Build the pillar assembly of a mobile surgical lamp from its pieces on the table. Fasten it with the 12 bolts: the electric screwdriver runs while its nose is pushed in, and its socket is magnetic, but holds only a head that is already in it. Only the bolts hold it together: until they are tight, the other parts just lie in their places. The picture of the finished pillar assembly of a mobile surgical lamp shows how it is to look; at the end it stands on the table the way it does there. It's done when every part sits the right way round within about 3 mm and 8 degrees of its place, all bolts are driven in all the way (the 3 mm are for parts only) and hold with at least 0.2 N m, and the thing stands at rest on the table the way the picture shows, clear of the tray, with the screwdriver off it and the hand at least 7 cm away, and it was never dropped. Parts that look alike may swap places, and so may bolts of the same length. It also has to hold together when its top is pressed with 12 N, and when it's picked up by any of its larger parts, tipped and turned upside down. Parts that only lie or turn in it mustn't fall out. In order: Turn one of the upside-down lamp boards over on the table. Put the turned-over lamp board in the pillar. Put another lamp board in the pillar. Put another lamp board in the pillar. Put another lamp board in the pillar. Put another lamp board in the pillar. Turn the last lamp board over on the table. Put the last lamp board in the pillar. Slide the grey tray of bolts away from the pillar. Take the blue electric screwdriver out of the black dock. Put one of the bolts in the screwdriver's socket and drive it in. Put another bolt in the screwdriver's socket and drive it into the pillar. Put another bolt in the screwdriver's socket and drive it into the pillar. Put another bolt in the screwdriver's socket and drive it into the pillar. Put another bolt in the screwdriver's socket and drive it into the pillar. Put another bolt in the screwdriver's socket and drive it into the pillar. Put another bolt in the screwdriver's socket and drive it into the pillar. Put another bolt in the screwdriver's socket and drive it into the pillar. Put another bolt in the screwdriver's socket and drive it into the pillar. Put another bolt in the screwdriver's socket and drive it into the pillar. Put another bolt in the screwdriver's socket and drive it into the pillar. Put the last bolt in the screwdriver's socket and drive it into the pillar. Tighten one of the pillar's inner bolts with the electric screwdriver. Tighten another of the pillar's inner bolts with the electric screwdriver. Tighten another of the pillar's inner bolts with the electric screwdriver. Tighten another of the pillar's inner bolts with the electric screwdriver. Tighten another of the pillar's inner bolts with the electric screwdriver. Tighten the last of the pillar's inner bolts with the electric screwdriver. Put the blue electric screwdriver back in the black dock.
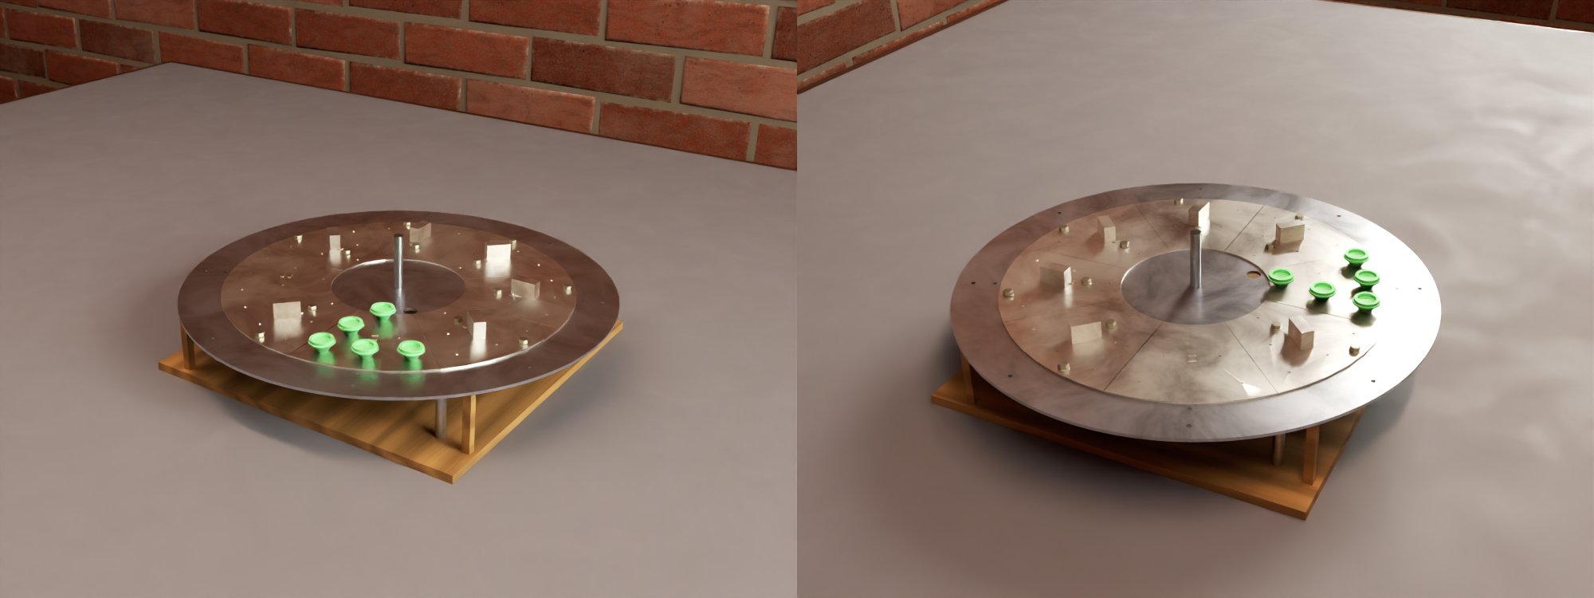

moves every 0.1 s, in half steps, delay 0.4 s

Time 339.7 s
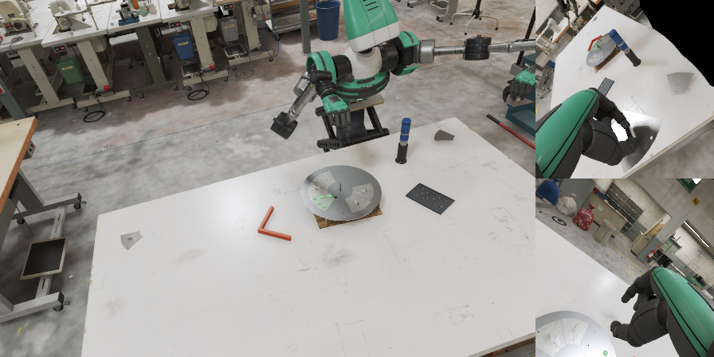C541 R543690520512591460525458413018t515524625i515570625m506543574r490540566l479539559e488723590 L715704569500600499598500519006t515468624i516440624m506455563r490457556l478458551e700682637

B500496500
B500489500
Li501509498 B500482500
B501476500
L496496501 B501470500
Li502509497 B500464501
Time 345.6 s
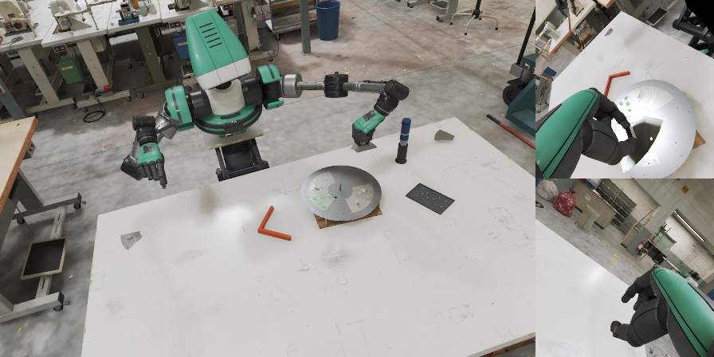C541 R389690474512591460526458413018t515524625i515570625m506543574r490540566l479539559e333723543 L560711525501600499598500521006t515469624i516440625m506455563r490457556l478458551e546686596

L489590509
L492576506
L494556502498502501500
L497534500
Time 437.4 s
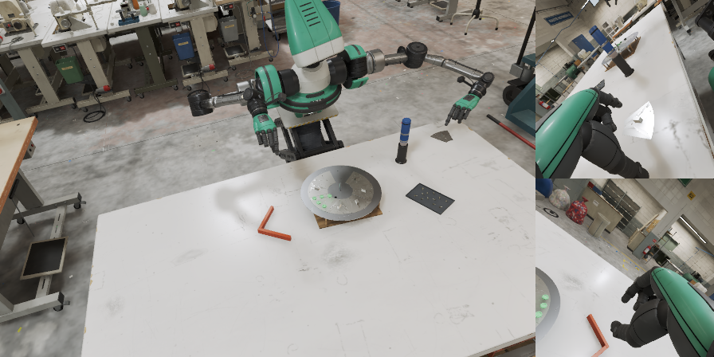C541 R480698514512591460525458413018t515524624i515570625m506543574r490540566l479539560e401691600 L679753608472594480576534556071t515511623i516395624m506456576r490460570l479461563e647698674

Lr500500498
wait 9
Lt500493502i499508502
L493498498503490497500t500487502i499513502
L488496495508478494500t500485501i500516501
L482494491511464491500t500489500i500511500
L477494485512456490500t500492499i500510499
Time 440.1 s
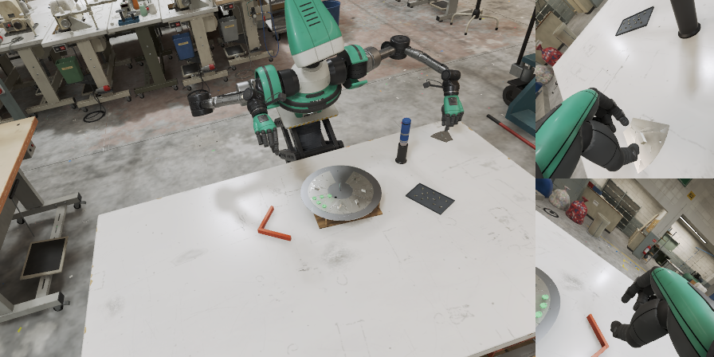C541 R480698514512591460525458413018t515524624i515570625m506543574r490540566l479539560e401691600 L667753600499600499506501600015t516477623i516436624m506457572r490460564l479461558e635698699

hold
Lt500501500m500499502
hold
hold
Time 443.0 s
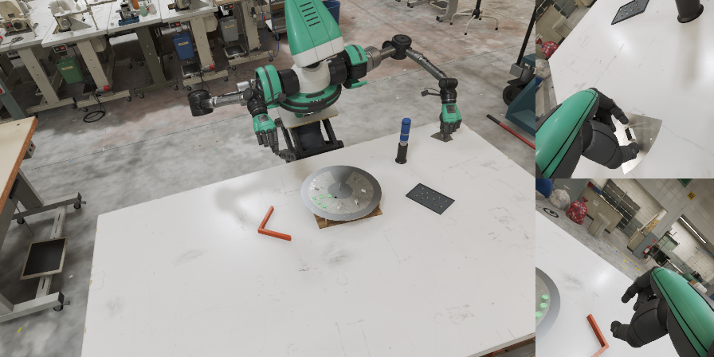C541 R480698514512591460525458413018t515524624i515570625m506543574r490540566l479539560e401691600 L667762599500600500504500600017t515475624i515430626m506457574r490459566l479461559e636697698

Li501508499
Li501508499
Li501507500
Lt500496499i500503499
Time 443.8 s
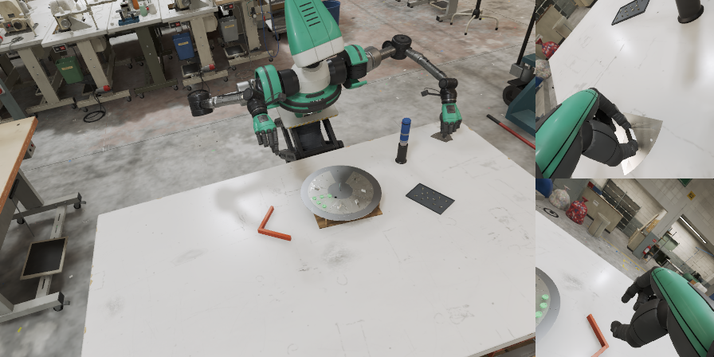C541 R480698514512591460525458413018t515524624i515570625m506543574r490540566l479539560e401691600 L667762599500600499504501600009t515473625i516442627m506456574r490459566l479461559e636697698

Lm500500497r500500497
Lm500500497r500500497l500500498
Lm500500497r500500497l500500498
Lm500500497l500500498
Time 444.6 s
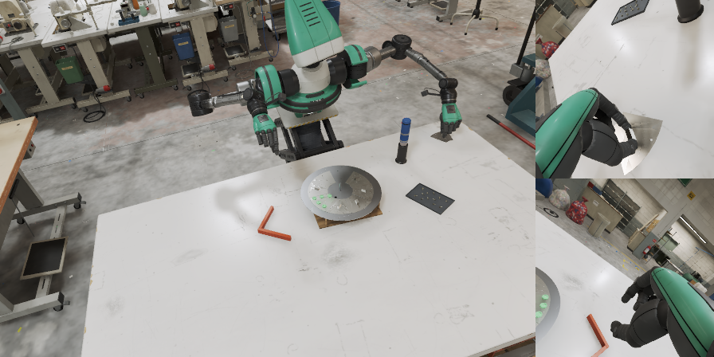C541 R480698514512591460525458413018t515524624i515570625m506543574r490540566l479539560e401691600 L667762599500600500504500600006t515471624i516443626m506456568r490460560l479460554e636697698

hold
Lr500499499
Lr500499499
hold
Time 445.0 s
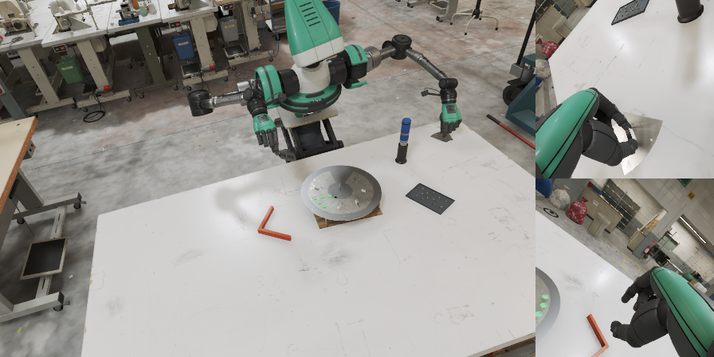C541 R480698514512591460525458413018t515524624i515570625m506543574r490540566l479539560e401691600 L667762599500600500504500600006t515471624i516443626m507456564r490459557l478459552e636697698

hold
hold
Lt500488497
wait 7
L498484501
L497458500
L493430495500502500500
L489412493500504500500t502488497e498502504
L486400493500504500500
L485394491500504500500
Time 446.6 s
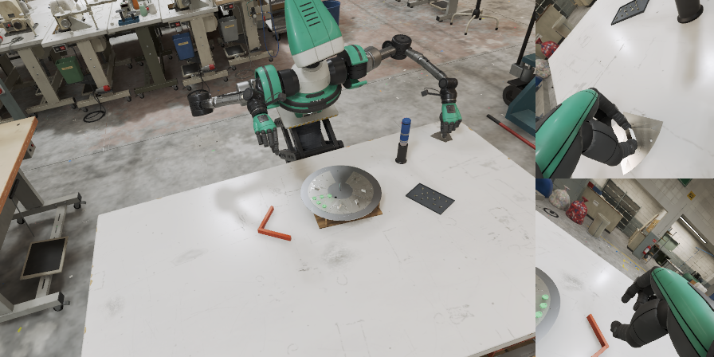C541 R480698514512591460525458413018t515524624i515570625m506543574r490540566l479539560e401691600 L667761600500600500504500600007t514471624i516443626m507455563r490457556l478458551e635697698

L483396488500504500500
L480392485500504500500e515500477
L480392488501506502500
L480392491501506502500
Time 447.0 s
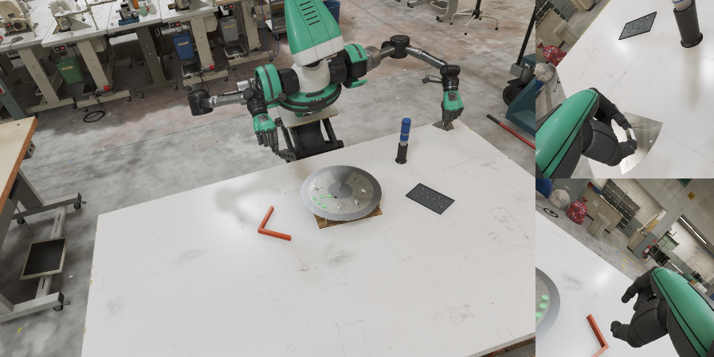C541 R480698514512591460525458413018t515524624i515570625m506543574r490540566l479539560e401690600 L665743598501600499506501600007t514471624i516443626m507455563r490457556l478458551e635697699

L464402485500506500500
L447418477500508500500
L425446466501510502500
L412474459501510502500
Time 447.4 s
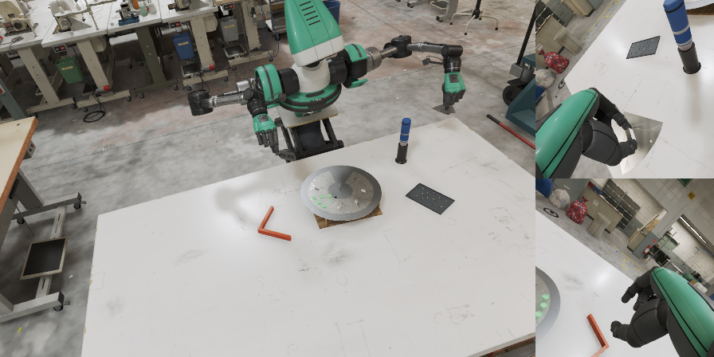C541 R480698514512591460525458413018t515524624i515570625m506543574r490540566l479539560e401691600 L660717596500600500510500599007t514471624i516443626m507455563r490457556l478458551e639695694

L406492453500510500500
L404498450500510500500t502488497
L403500448500510500500
L404500450498510501500
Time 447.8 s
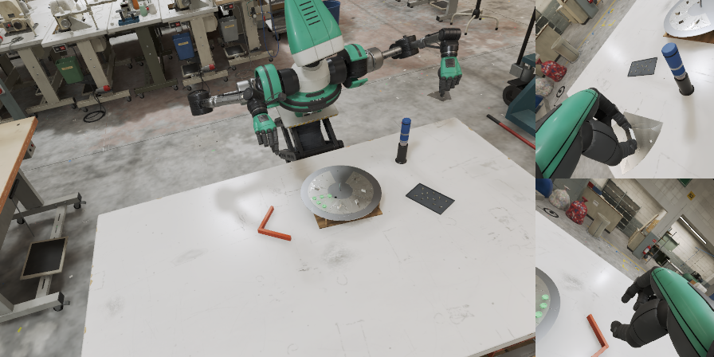C541 R480698514512591460525458413018t515524624i515570625m506543574r490540566l479539560e401691600 L650703591500600500515500599007t514471624i516443626m507455563r490457556l478458551e642694688

L404500453498510501500
L403498455498510501500
L402498454500510500500
L402498451500510500500e505484415
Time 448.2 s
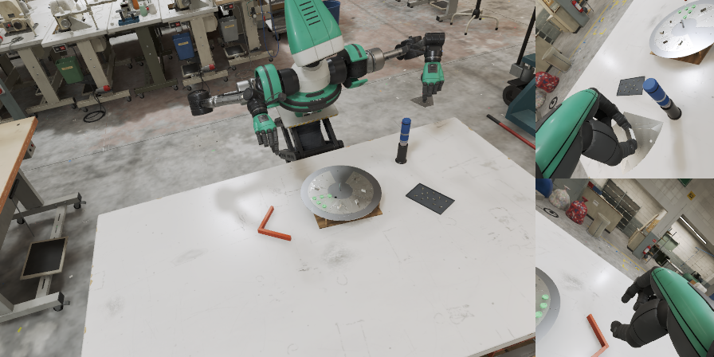C541 R480698514512591460525458413018t515524624i515570625m506543574r490540566l479539560e401691600 L626702579501600500524500597007t515471624i516443626m507455563r490457556l478458551e647691675

Re500502500 L404498450498510501500
L405498451498510501500e491480411
Re500508497 L405504451500510500500i502511496
L402496451497510500500e479472411
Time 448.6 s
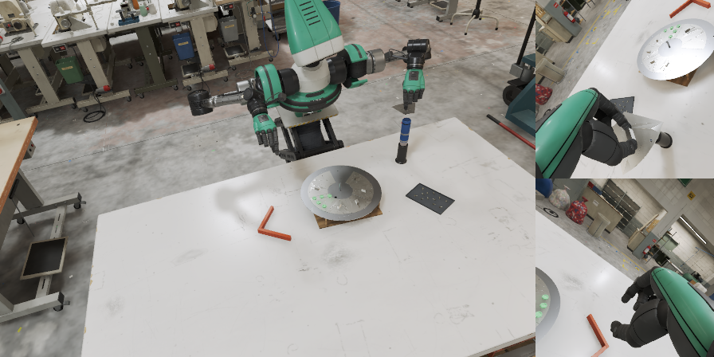C541 R480698514512591460525458413018t515524624i515570625m506543574r490540566l479539560e401690600 L606702569501600500531499595007t515471624i516443626m507455563r490457556l478458551e649689657

L402508454500510500500
L404496453498510501500
L403502455498510501500
L405504454498510501500e452484420
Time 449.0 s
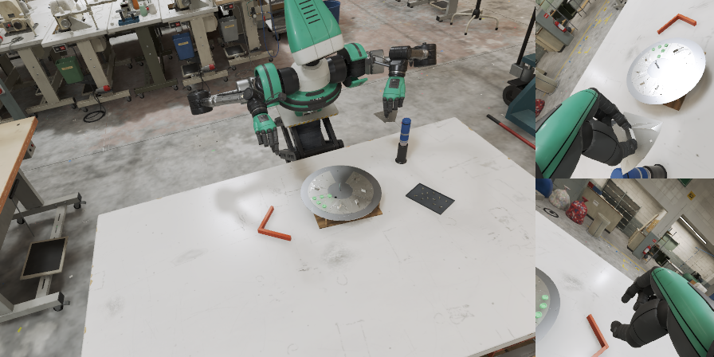C541 R480698514512591460525458413018t515524624i515570625m506543574r490540566l479539560e401691600 L585702559501600500538499592006t515471624i516443626m507455563r490457556l478458551e646685636

Re500500500 L411524455498510501500
L422548458498510501500e459506441
L442580468498508501500
L461592478497508500500
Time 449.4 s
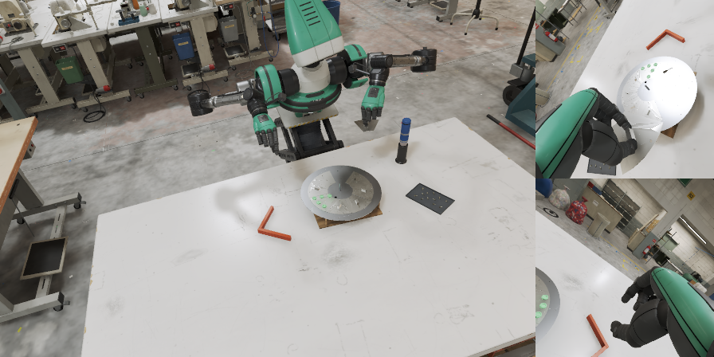C541 R480698514512591460525458413018t515524624i515570625m506543574r490540566l479539560e401691600 L566702550501600500544499590006t515471624i516443626m507455563r490457556l478458551e639682622

L474604488498506501500
L478606489498506501500e494544489
L481602490498506501500
L482594491
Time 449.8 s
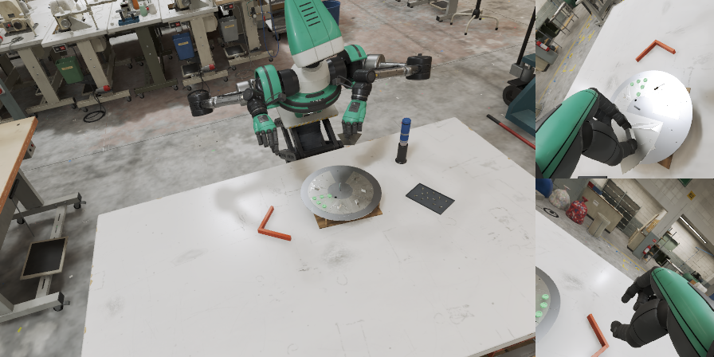C541 R480698514512591460525458413018t515524624i515570625m506543574r490540566l479539560e401691600 L549712541501600500550499586006t515471624i516443626m507455563r490457556l478458551e630683608

L489578493500502500500
L495556497t502488496
L500530500
L501510502i501510497
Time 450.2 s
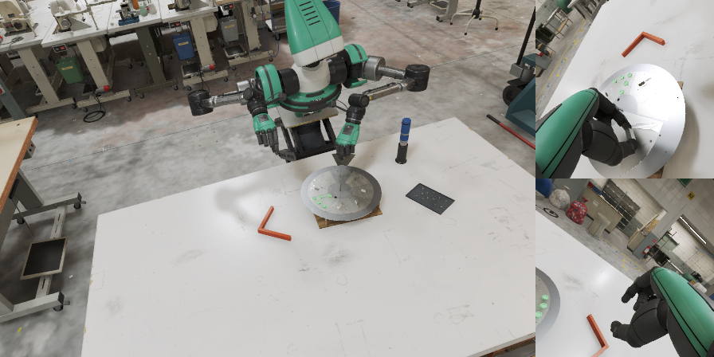C541 R480698514512591460525458413018t515524624i515570625m506543574r490540566l479539560e401691600 L544734538501600500554500584006t515471624i516443626m507455563r490457556l478458551e628692605

Lt502488497
Li501511496
Li502512496
hold
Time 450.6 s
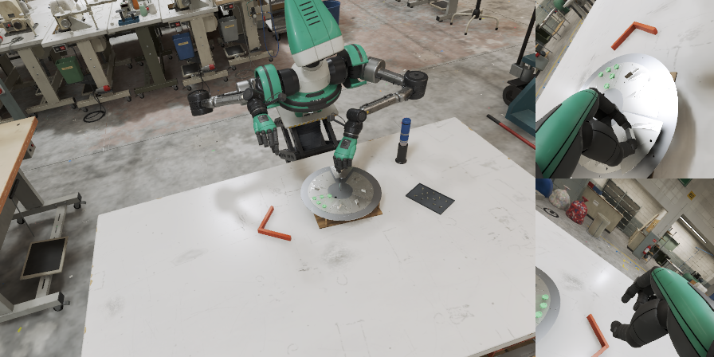C541 R480698514512591460525458413018t515524624i515570625m506543574r490540566l479539560e401691600 L542747537501600500555500583006t515470624i516443626m507455563r490457556l478458551e627698604

hold
hold
hold
hold
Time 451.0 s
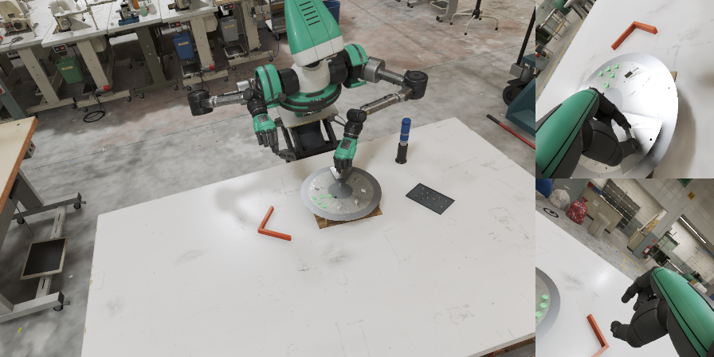C541 R480698514512591460525458413018t515524624i515570625m506543574r490540566l479539560e401691600 L542747537500600500555500583006t516470624i516442626m507455563r490457556l478458551e627699604

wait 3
Lt501489497
L500506500498502504500
L500514497496502508500e508506509
L502516496496500508500
L503510497
L500506500
Li502511496
L500506500i502512496
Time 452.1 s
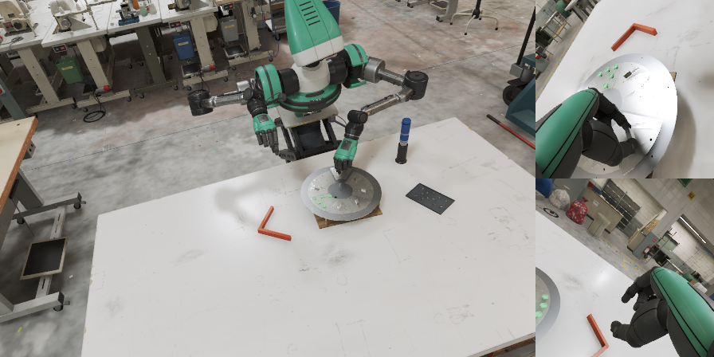C541 R480698514512591460525458413018t515524624i515570625m506543574r490540566l479539560e401690600 L542749537497600499556503583006t516470624i516442626m507455563r490457556l478458551e628700606

hold
Li502511496
Lt500489497
hold
hold
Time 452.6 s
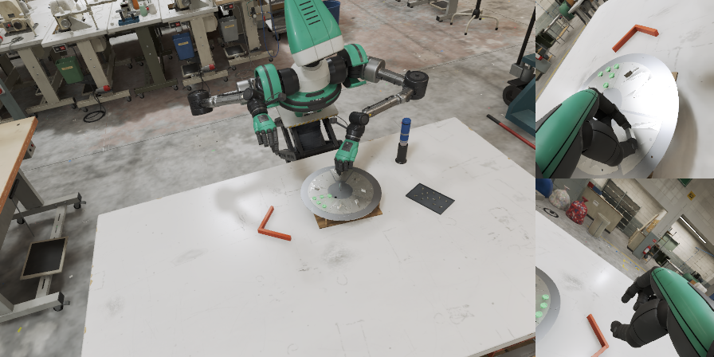C541 R480698514512591460525458413018t515524624i515570625m506543574r490540566l479539560e401691600 L542749536496600498555504583006t516470624i516443626m507455563r490457556l478458551e628700606

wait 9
L499504498
L500502497
L499504496
L501504494
L501504494i501512496
L499504496
L499504496t500488497
hold
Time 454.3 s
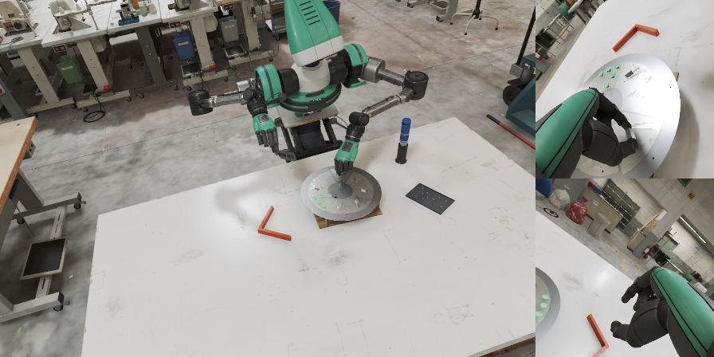C541 R480698514512591460525458413018t515524624i515570625m506543574r490540566l479539560e401691600 L542749536496600498556504583006t516470624i517443626m507455563r490457556l478458551e628700605

hold
Li502511496
hold
hold
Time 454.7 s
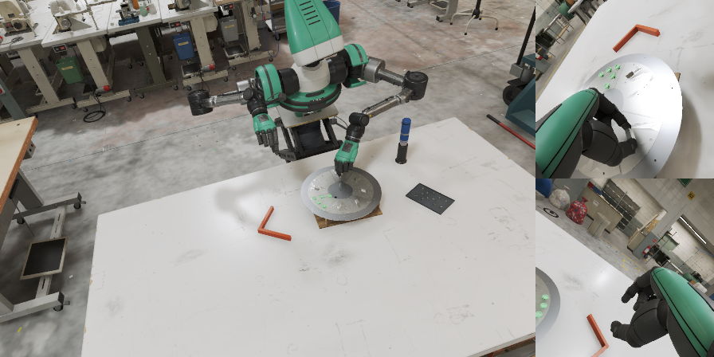C541 R480698514512591460525458413018t515524624i515570625m506543574r490540566l479539560e401691600 L542749535496600498556504583006t515470624i516443626m507455563r490457556l478458551e628700605

Le497556505
hold
Li502512496
Lt501489497i502511496
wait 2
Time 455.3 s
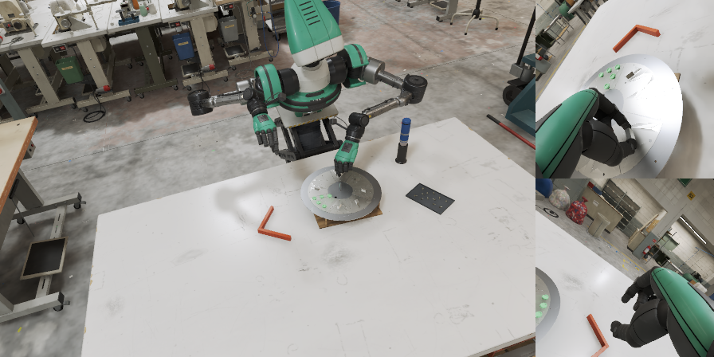C541 R480698514512591460525458413018t515524624i515570625m506543574r490540566l479539560e401691600 L542749535496600498556504583006t514470624i516442626m507455563r490457556l478458551e627704605

Li501512496
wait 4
L502504499
hold
L503504497
L505504496
L503504495
hold
L499502498t501491498i502509497
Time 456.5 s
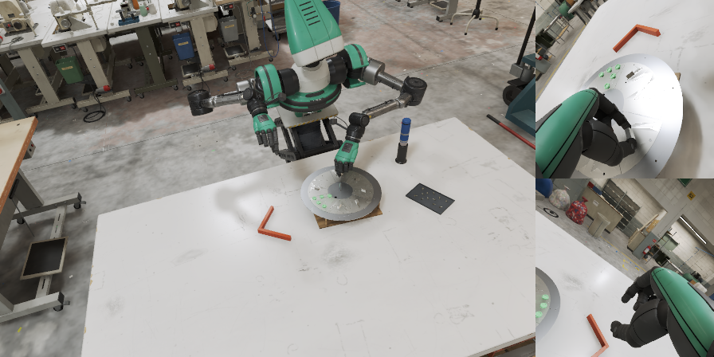C541 R480698514512591460525458413018t515524624i515570625m506543574r490540566l479539560e401691600 L542749535496600498556504583006t515469624i516442626m507455563r490457556l478458551e627707605

hold
hold
Li501510496
hold
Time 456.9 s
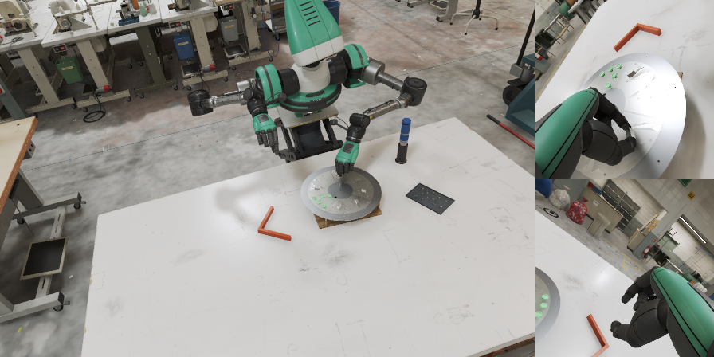C541 R480698514512591460525458413018t515524624i515570625m506543574r490540566l479539560e401691600 L543750534496600498555504583002t515467623i516446625m507455563r490457556l478458551e627707605

hold
Lt501490497e491548505
hold
hold
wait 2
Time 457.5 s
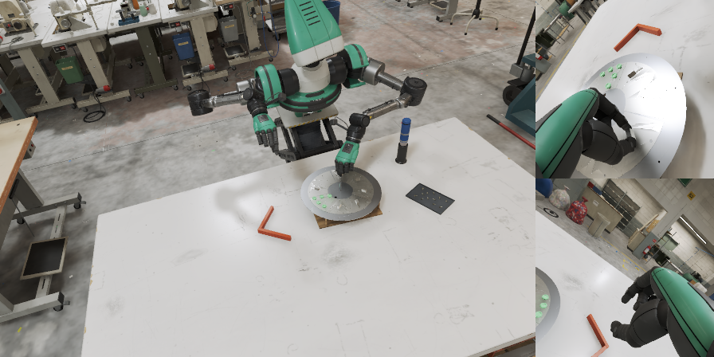C541 R480698514512591460525458413018t515524624i515569625m506543574r490540566l479539560e401691600 L542749534496600498556504583002t515467624i516446625m507455563r490457556l478458551e627707605

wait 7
L500504500
L502504499500498500500
hold
hold
hold
hold
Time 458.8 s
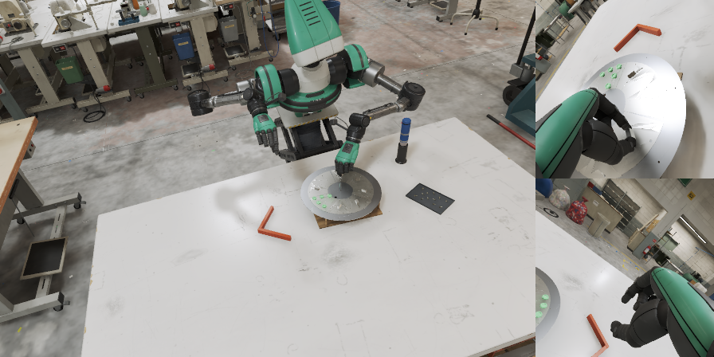C541 R480698514512591460525458413018t515524624i515569625m506543574r490540566l479539560e401691600 L542749534496600498555504583002t515467624i516446625m507455563r490457556l478458551e625713606

hold
hold
Le495520504
hold
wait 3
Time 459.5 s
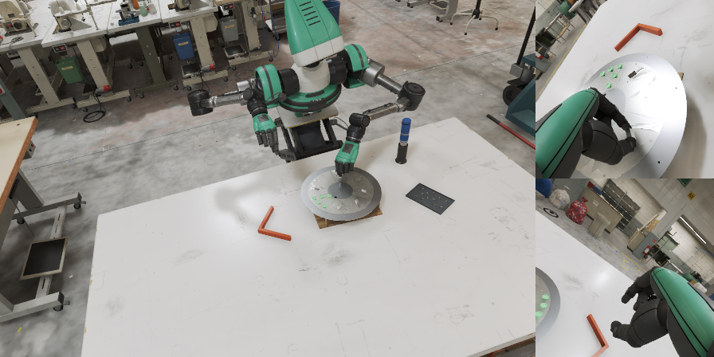C541 R480698514512591460525458413018t515524624i515569625m506543574r490540566l479539560e401691600 L542749534496600498555504583002t515467624i516446625m507455563r490457556l478458551e625713606

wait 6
Lt500495499i501505499
Lt499500500i500501500
Lt500501500i500499500
Lt500502500i500499499
Lt500502500i500498499
Lt500502500
Lt500504500i499497500
Lt500505500
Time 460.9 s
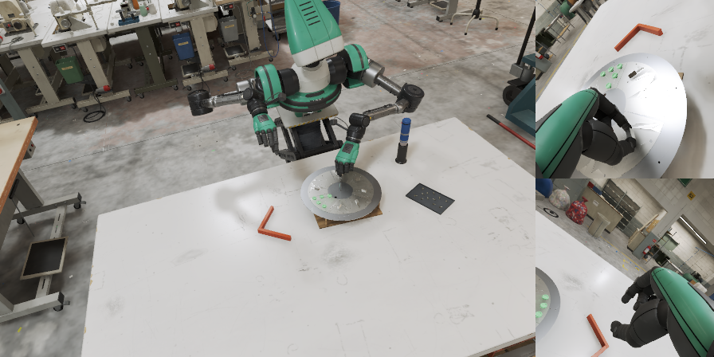C541 R480698514512591460525458413018t515524624i515569625m506543574r490540566l479539560e401691600 L542749534496600498555504583003t515468623i516444625m507455563r490457556l478458551e625715606

L500502500t500507501i499494501m500500502r500501502l500501502
L500498500t500508502i499494501m500499504r500501505l500501504
L501496502t500511502i499492501m500501506r500503506l501502505
L501492502t500510501i500495500m500501503r500502506l500501505
L500486500t500509501i500495500m500502505r500501505l500501504
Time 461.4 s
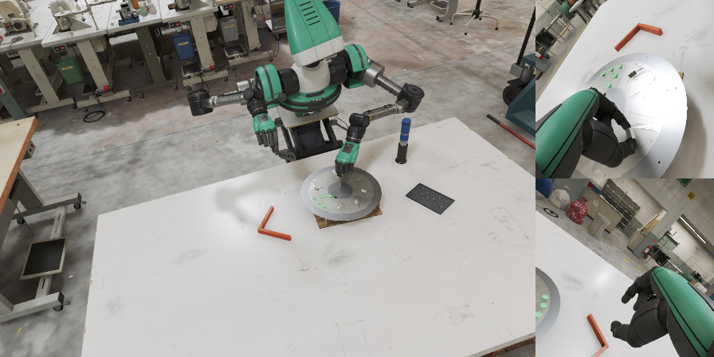C541 R480698514512591460525458413018t515524624i515569625m506543574r490540566l479539560e401691600 L542750534496600498555504584006t515469623i516441625m507455563r490457556l478458551e625715606

L500478500t500501500r500500502l500500502
L498476501t500495500m500501504r500500502l500500501
L498474501t500493500l500500501
L500478500m500499502
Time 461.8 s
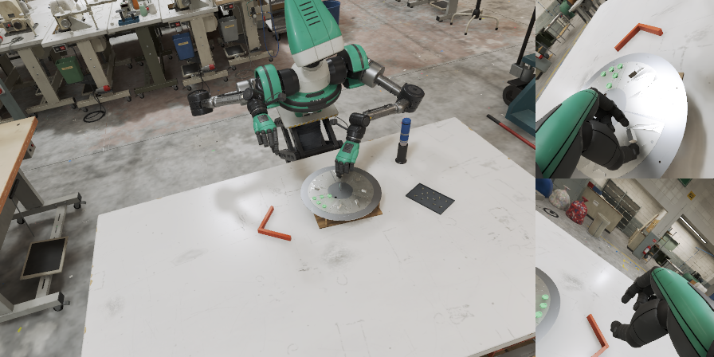C541 R480698514512591460525458413018t515524624i515569625m506543574r490540566l479539560e401691600 L543748534496600498555504584022t515481625i515433625m507456569r490460563l479461557e625715606

hold
hold
hold
hold
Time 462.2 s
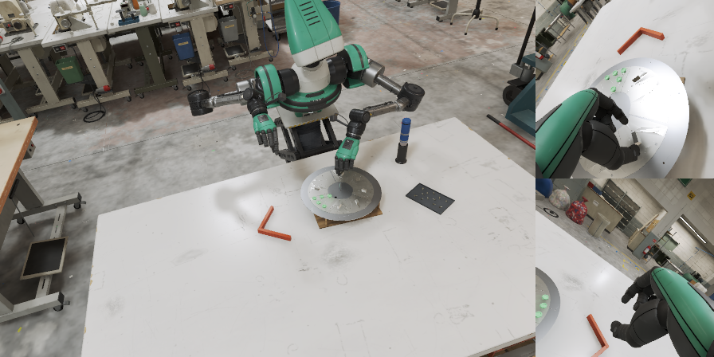C541 R480698514512591460525458413018t515524624i515569625m506543574r490540566l479539560e401691600 L543744534496600498555504584020t515478625i515430626m507457573r490460566l479461559e625713605

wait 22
L497496503502500499500
L493490504502502493500
L493494504504502492500
L497508503
